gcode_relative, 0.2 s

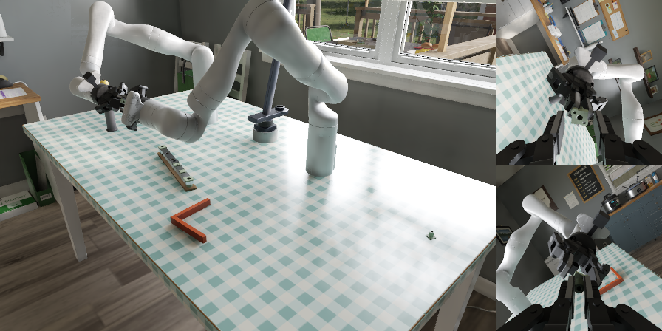R 542 -91 1007, 0 100 8, 84 4 -53, 9. L 542 -36 1009, 1 -100 -4, -43 -4 90, 33. Camera 981 1032 1339, -59 -68 -44, -76 65 -1

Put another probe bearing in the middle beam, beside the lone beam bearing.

T1 G91 G1 X0.0 Y0.0 Z0.0 A0.0 B0.0 C0.0 S0.0
T2 G91 G1 X-0.1 Y-2.1 Z0.3
